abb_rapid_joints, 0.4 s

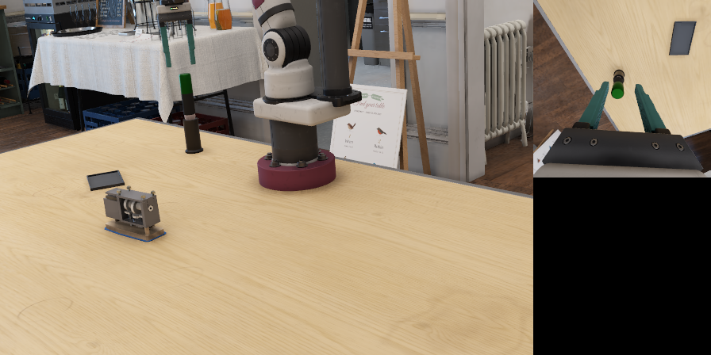R joints 92 21 91 -22 87 2, 3 -385 241, 6 9 -99, 86 -51 0, 48. Camera 1064 1154 505, -62 -73 -30, -74 66 -9
MoveAbsJ [91.5,21.1,90.8,-22.1,87.0,2.4], vmax, fine, tool0;
g_MoveTo 48.2;

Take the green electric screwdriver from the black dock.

MoveAbsJ [92.6,23.0,95.5,-20.4,72.4,8.0], vmax, fine, tool0;
